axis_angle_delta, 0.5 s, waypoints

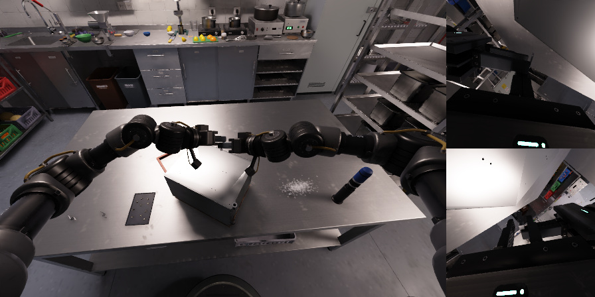R 574 -8 1048, 50 70 -50, -50 71 50, 26. L 588 1 1068, 50 -71 -50, 50 71 -50, 0. Base. Camera 130 0 1505, 68 0 -73, -1 -100 0

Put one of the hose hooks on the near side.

right position: 0.0 0.0 0.0; gripper: 0.0
left position: 0.0 0.0 0.0; gripper: 1.4
base: 0.0 0.0 0.0
